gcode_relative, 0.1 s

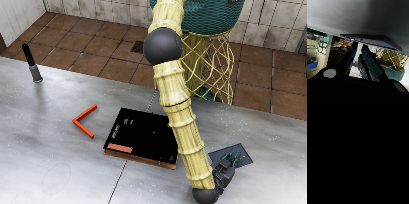R 700 -332 802, -38 88 -29, -92 -40 0, 14. Base. Camera 1094 -893 1762, -60 33 -73, 48 88 0

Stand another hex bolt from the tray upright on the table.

G91 G1 X0.1 Y0.6 Z-1.6
